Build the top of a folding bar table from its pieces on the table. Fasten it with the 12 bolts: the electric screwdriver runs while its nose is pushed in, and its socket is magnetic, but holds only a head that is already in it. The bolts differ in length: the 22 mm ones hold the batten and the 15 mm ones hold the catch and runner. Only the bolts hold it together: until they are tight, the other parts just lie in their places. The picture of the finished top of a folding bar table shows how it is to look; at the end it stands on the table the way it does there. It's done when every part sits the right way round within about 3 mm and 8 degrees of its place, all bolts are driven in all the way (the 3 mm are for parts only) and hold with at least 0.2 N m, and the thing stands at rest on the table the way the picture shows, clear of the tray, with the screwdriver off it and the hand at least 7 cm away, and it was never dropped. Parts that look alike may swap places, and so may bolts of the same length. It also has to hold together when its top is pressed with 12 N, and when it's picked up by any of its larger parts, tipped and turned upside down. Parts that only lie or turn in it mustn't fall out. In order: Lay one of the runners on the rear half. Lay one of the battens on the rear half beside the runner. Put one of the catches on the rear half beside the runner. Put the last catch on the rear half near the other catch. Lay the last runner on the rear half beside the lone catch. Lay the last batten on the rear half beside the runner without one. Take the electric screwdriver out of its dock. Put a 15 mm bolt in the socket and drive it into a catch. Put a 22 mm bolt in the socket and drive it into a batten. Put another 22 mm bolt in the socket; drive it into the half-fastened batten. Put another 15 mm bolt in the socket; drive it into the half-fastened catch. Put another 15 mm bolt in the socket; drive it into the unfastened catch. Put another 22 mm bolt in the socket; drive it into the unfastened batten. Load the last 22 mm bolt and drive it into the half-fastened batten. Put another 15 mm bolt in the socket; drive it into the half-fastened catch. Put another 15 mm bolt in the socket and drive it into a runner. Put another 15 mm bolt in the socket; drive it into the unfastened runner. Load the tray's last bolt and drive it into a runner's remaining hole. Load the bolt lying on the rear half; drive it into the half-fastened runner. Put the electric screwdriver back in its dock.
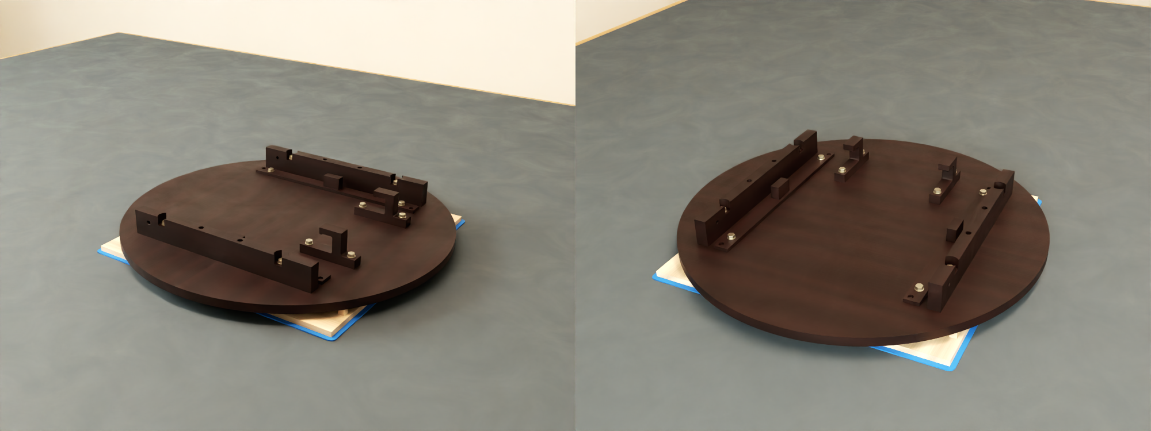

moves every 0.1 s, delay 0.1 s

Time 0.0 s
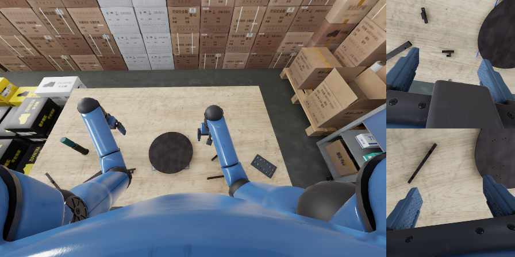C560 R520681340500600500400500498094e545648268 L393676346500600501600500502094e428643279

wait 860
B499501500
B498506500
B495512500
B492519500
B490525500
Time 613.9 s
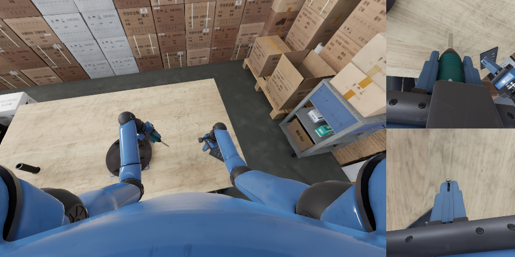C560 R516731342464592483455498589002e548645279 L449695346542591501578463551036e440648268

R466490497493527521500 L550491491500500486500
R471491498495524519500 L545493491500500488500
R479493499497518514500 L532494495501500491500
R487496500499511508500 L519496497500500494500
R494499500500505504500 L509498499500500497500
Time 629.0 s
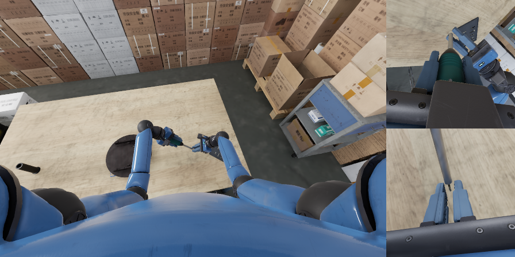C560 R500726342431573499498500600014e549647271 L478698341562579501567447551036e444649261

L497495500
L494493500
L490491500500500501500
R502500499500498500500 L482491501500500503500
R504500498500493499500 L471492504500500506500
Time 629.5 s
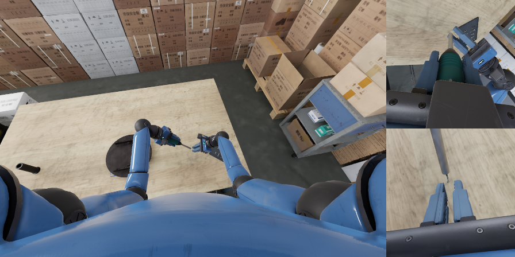C560 R500726341431573498497500600014e549647271 L473694341560580501568448551036e444649261

R507501497501486497520 L461494506500500509500
R512502497501478496500 L452497508500500511500
R517503495501470495500 L446501509500500513500
R521503494503462493500 L444502510500500515500
R525503494504458493500 L445501510500500515500
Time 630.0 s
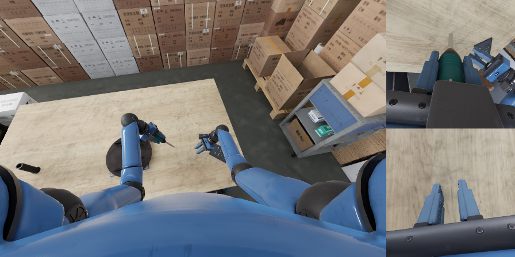C560 R506727339442577475459499591032e549643282 L450694345544590501577461551036e441648266

R527503494505457493500 L447501509499500514500
R527502495506457494500 L447501508499500514500
R525503496506458495500 L444500508500500514500
R525503497507459496500 L444500508500500515500
R525503498508458498500 L445501509500500515500
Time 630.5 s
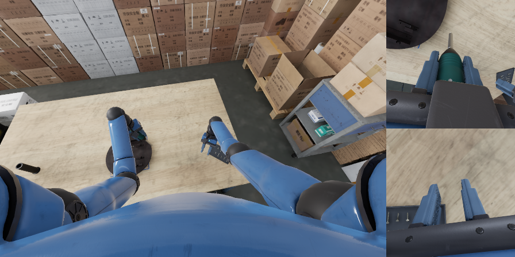C560 R520729337482586452406499534034e544634299 L420695350519598500584483552036e435645274

R526504499508457499500 L451502509500500513500
R526504500508457500500 L462505507500500510500
R524503501508458501500 L475507504500500507500
R522503501507459503500 L487508502
R522503501506459504500 L495507501
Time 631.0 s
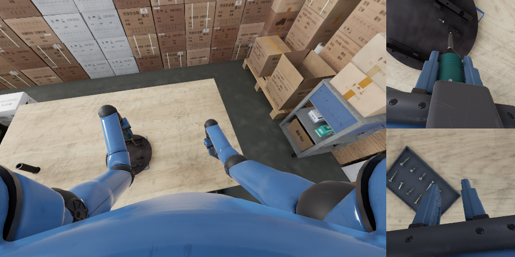C560 R534731337516593466410499456034e542640289 L400698354501600500586499552036e431642280

R523503502506458505500 L499504501
R522504502506457506500 L501502500500500501500
R521504501504457507500
R519503501503458507500
R518503501502460507500
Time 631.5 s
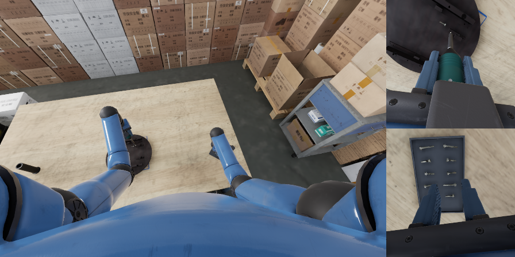C560 R546733338521597492470499405034e548647271 L399701354500600500586500552036e430642281

R517503500501460507500
R518502500500458508500
R519502499498457508500
R519502498497457507500
R518502497496459506500
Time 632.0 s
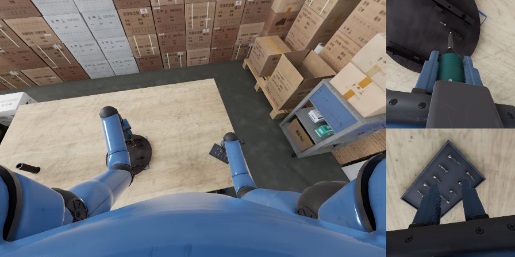C560 R557734338506600503553500415034e553650261 L399701354500600500586500552036e430642281

R515502497496464505500
R512502498497472503500
R509501499498481502500
R505501499498489501500
R502500499499495500500
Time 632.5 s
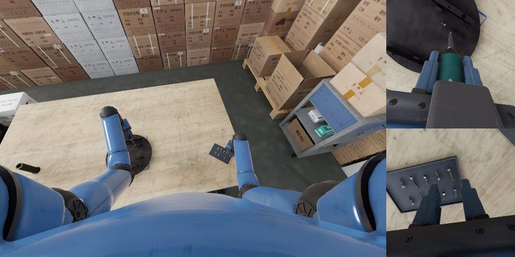C560 R563735337499600499585501447034e554649263 L399701354500600500586500552036e430642281

hold
hold
hold
hold
hold
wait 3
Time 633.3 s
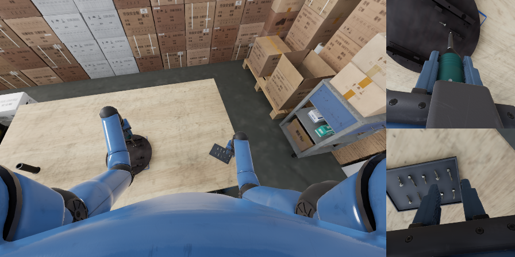C560 R563735337499600498586500449034e554649263 L399701354500600500586500552036e430642281

hold
hold
hold
hold
hold
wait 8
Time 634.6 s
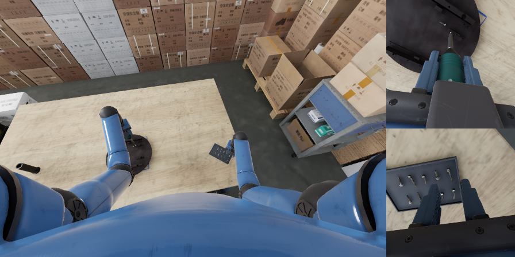C560 R563735337499600498586500449034e555649263 L399701354500600500586500552036e430642281

hold
hold
hold
hold
hold
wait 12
